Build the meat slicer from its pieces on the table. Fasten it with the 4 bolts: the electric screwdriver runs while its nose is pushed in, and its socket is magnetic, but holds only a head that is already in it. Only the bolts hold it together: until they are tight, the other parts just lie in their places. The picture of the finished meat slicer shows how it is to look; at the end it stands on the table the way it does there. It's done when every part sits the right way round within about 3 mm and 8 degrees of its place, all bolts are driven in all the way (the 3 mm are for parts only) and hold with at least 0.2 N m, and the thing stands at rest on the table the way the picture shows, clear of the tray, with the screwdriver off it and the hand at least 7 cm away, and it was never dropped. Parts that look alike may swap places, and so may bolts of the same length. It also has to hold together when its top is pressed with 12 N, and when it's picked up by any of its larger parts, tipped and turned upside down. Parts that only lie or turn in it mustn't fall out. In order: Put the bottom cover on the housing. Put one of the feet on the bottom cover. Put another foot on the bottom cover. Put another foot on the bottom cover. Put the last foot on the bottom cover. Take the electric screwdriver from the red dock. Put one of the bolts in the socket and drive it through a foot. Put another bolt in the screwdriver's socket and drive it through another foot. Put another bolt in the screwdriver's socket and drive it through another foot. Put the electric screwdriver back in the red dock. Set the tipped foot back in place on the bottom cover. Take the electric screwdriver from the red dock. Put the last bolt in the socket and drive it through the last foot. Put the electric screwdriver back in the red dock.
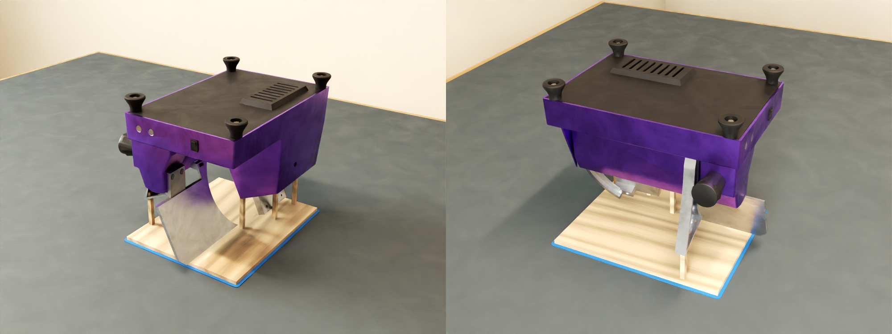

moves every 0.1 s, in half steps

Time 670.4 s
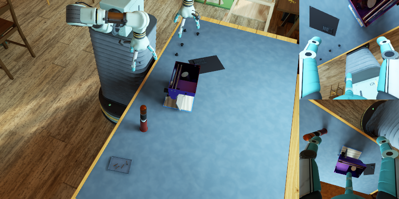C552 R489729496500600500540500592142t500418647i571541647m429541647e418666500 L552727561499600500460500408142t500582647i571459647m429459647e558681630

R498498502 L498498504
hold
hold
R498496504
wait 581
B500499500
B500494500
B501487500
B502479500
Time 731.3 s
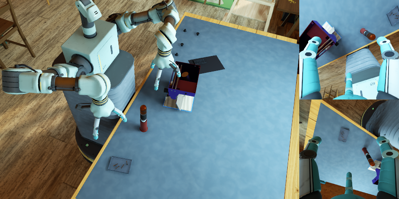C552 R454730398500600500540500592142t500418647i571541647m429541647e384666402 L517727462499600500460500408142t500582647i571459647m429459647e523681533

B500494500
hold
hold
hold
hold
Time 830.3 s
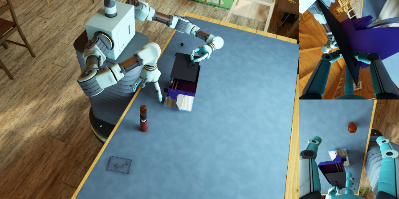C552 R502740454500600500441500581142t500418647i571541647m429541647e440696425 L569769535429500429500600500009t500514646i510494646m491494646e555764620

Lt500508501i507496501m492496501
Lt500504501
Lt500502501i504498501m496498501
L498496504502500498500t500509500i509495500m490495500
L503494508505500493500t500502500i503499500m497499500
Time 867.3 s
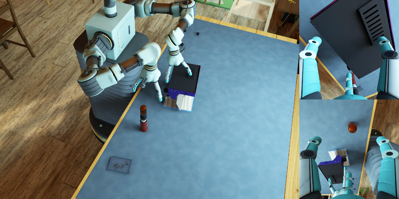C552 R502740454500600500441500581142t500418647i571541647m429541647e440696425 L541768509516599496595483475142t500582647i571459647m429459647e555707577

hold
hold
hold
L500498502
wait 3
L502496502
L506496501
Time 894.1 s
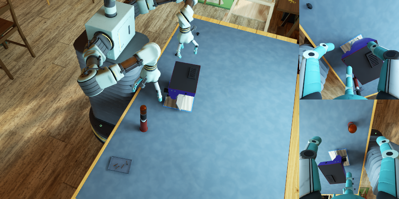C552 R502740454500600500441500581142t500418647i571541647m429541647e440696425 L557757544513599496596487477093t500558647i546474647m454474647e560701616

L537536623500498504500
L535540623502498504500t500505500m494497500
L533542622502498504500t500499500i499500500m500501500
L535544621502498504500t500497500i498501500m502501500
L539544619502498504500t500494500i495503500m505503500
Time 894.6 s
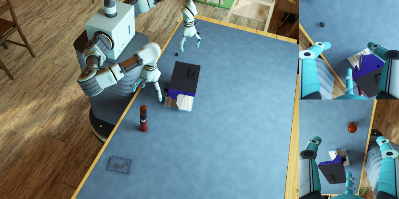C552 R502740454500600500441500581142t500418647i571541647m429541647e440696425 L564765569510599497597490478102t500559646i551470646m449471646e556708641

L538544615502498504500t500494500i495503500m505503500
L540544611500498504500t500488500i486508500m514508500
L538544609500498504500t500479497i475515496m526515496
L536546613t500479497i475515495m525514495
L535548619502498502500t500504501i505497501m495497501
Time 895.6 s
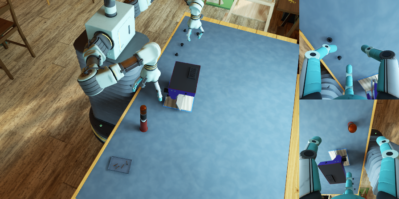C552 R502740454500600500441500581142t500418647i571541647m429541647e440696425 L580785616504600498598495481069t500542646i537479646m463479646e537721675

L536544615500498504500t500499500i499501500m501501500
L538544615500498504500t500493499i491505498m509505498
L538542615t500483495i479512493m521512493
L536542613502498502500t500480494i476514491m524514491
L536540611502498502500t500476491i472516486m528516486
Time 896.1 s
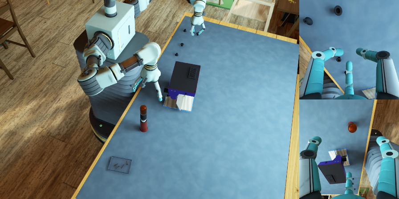C552 R502740454500600500441500581142t500418647i571541647m429541647e440696425 L587794637502600498598498482037t500529644i522487643m478487643e530725681

L532540608502498504500t500486496i485509494m515509494
L531536600t500492499i493504499m507504499
L526530584502498502500t500516509i518488511m482489511
L518520563
L510512539t500513505
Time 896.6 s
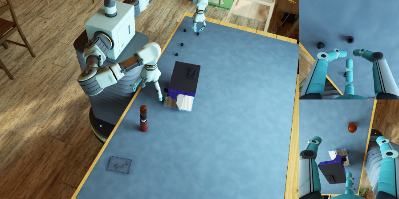C552 R502740454500600500441500581142t500418647i571541647m429541647e440696425 L594802658499600499599500483027t500524646i518490644m482490644e529727682

hold
hold
hold
hold
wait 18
L502502500
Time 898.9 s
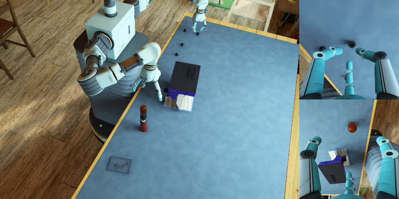C552 R502740454500600500441500581142t500418647i571541647m429541647e440696425 L594803661500600499599500483039t500528647i524486646m476487646e529728682

L508508501
L518522504e524500480
L523532506t500499500
L519538506t500496499i496503499m504502499
L510536503t500495498i494503498m506503498
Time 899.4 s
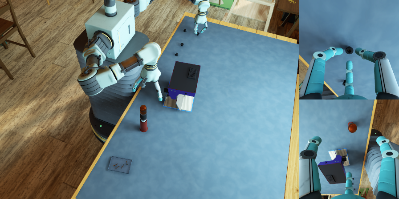C552 R502740454500600500441500581142t500418647i571541647m429541647e440696425 L598809662499600499599501483035t500525646i522487646m478488646e532728679

L504528502t500495498i493504498m507503498
L500520500t500502501i501499501m499499501
L500512500
hold
hold
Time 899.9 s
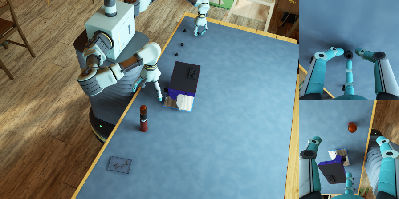C552 R502740454500600500441500581142t500418647i571541647m429541647e440696425 L599813662500600499599500483034t500526647i521487646m479487646e534730678

hold
Lt500496500i498502500m502502500
Lt500493500i496502500m504502500
Lt500495500i496502500m504502500
Lt500495500i496502500m504502500
Lt500495500i496502500m504502500
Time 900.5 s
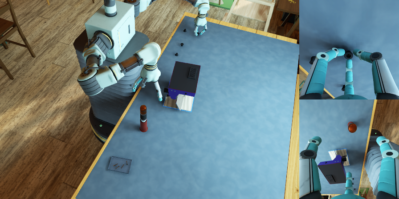C552 R502740454500600500441500581142t500418647i571541647m429541647e440696425 L599813662500600499599500483025t500520647i518489647m482490646e534730677

Li496503500m504502500
Lt500498498i496502498m504502498
Lt500496497i493504496m506504496
hold
Li494503497
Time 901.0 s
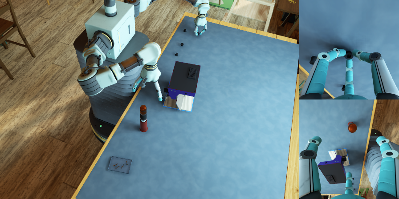C552 R502740454500600500441500581142t500418647i571541647m429541647e440696425 L599813662500600499599500483020t500518646i516491646m484491646e534730678

Li495503498
hold
hold
Lm505502498
hold
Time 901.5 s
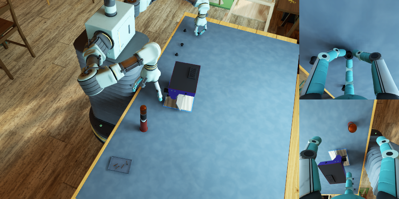C552 R502740454500600500441500581142t500418647i571541647m429541647e440696425 L599813662500600499599500483020t500517646i516491646m484491646e534730678

Li494503497
Lm505503498
hold
hold
hold
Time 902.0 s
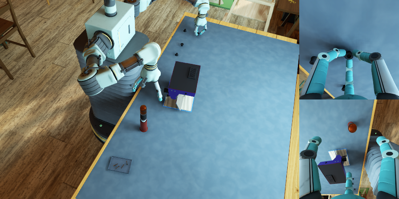C552 R502740454500600500441500581142t500418647i571541647m429541647e440696425 L599813662500600499599500483020t500517646i516491646m484491646e534730677

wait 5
L498492500
L498482498
L498468498
L495452490
L494440482500498500500
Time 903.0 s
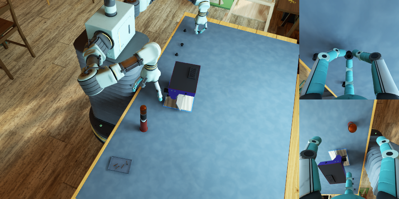C552 R502740454500600500441500581142t500418647i571541647m429541647e440696425 L599808661500600499599500483020t500517646i516491646m484491646e533729678

L492436459500494500500
L490436437500490500500
L486442411500486500500
L484446391500482500500
L481450381500482500500
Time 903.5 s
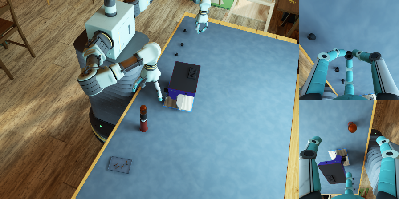C552 R502740454500600500441500581142t500418647i571541647m429541647e440696425 L597798648500600499600500490020t500517646i516491646m484491646e534725678

L479454377500482500500e535480465
L477456378500482502500
L477456378500480502500
L477456378500480500500i495504498
L477456376500480500500
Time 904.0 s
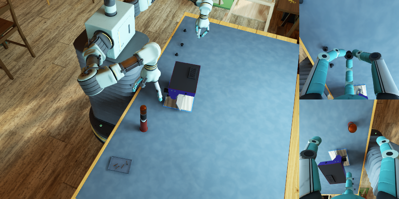C552 R502740454500600500441500581142t500418647i571541647m429541647e440695425 L593788621500600500600500505020t500517646i516491646m484491646e541722670

L477456378500482500500
L477458380500482500500e546478432
L477458382498482500500i494503497
L476460384498482500500
L477458380498480500500
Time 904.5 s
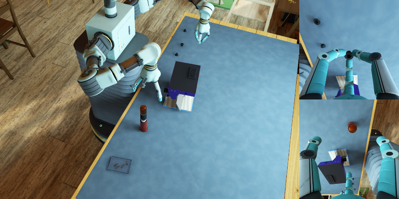C552 R502740454500600500441500581142t500418647i571541647m429541647e440697425 L589780596500600500598500518020t500517646i516491646m484491646e550718658

L477458376500480500500
L477458374500480500500
L477460376500482500500
L477458378498482500500
L479458377498482500500
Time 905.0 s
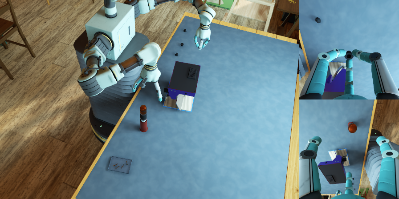C552 R502740454500600500441500581142t500418647i571541647m429541647e440696425 L585772571499600500595501531020t500517646i516491646m484491646e558713639

L479456377498482500500
L479456377500480500500
L479456377500480500500
L481458379500480500500
L481460381498482500500
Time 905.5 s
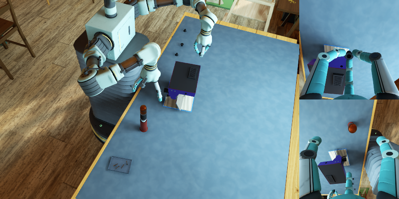C552 R502740454500600500441500581142t500418647i571541647m429541647e440696425 L581764546499600500590501544020t500517646i516491646m484491646e562709616

L482462383498482500500
L482466389498482500500
L483472397500484500500
L487482419500488498500
L491490443500492498500
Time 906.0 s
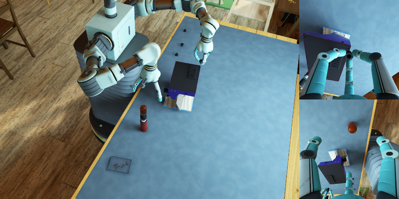C552 R502740454500600500441500581142t500418647i571541647m429541647e440696425 L578759524499600500584501554020t500517646i516491646m484491646e559705593

L495496468
L497498486498496500500
hold
L498498502
hold
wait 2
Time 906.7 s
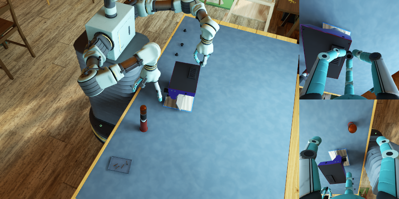C552 R502740454500600500441500581142t500418647i571541647m429541647e440696425 L578758521499600499583501556020t500517646i516491646m484491646e558705589

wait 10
L498500504
L499504508
L497512514
L496520520
L494528525
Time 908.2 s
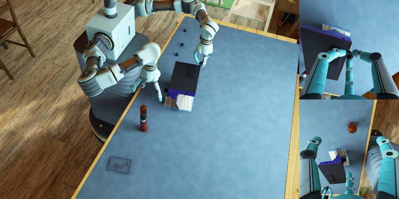C552 R502740454500600500441500581142t500418647i571541647m429541647e440696425 L578760522499600499583501555020t500517646i516491646m484491646e559706591

L494530521
L493530517
L497526508
L498520504
L500514504
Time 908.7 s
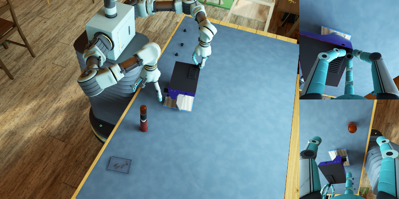C552 R502740454500600500441500581142t500418647i571541647m429541647e440696425 L577766525499600499583501556020t500517646i516491646m484491646e561710594

L498508504
hold
L498504504502500500500
Li495504498
hold
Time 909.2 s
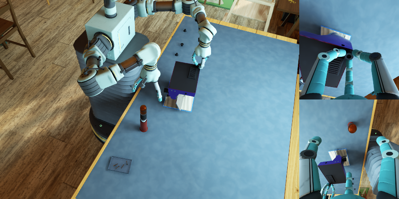C552 R502740454500600500441500581142t500418647i571541647m429541647e440696425 L577767525500600500583501555020t500517646i516491646m484491646e561711594

Lm506504498
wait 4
Lt500498500i497502499m503502499
Lt500499500i499500500m501500500
Lt500501500i501499500m499499500
Lt500502500i502499500m498499500
hold
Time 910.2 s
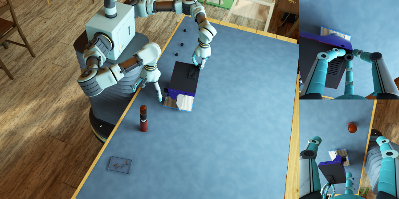C552 R502740454500600500441500581142t500418647i571541647m429541647e440696425 L577768525499600500583501555023t500519646i517490646m482490646e561711594

hold
Lt500507500i505497500m495497500
hold
Li504497500
hold
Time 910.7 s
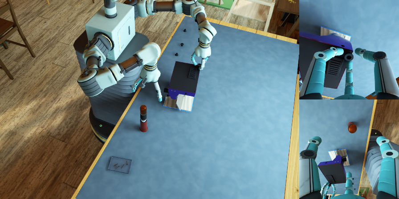C552 R502740454500600500441500581142t500418647i571541647m429541647e440696425 L577768525499600500583500556036t500526646i522487646m477487646e561711594

L498496502i501499501
L498490502
L500478500t500501500
L499464494
L501456488
L500454482
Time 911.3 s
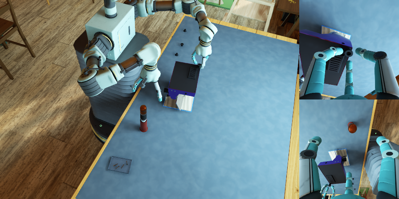C552 R502740454500600500441500581142t500418647i571541647m429541647e440696425 L577764524499600500583501556037t500527646i523486647m477487646e560708592

L501464484
L499476490
hold
hold
hold
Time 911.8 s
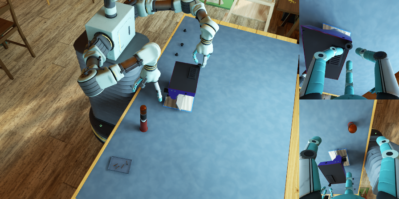C552 R502740454500600500441500581142t500418647i571541647m429541647e440696425 L578759522499600500583501555037t500527646i523486647m477487646e558705589

hold
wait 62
L499496508
L499490516
L499482536500502500500
L497476558
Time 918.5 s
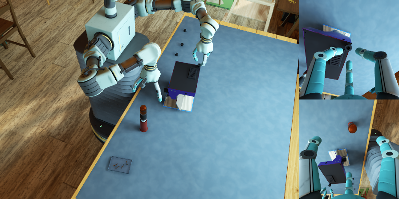C552 R502740454500600500441500581142t500418647i571541647m429541647e440696425 L578757524499600500583500555037t500527646i523486647m477487646e559704591

L495478583498504500500
L495486603498504500500
L494498617500506500500
L493512627
L491526629500506500500
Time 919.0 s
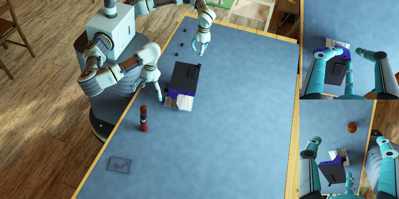C552 R502740454500600500441500581142t500418647i571541647m429541647e440696425 L577756543500600500585500553037t500527646i523486647m477487646e560703612

L491536627500506502500
L489544625500506502500
L489546625500506502500i501500500m499499501
L489546625500506500500
L491544621
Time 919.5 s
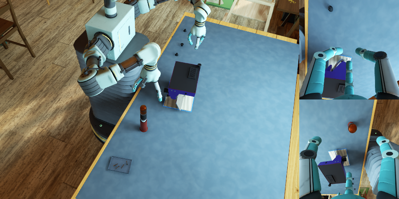C552 R502740454500600500441500581142t500418647i571541647m429541647e440696425 L575766571500600499587501549039t500527646i524486647m476486647e558710637

L491542621502506500500
L491542625
L493542625502506500500
L495544623500506500500
L497544621500506500500
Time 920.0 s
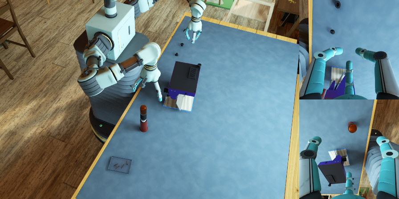C552 R502740454500600500441500581142t500418647i571541647m429541647e440696425 L574775596500600499589500545039t500527646i524486647m476486647e548716659

L497544623500506500500
L497544623
L497542623500506500500
L497542623
L495544625502506500500
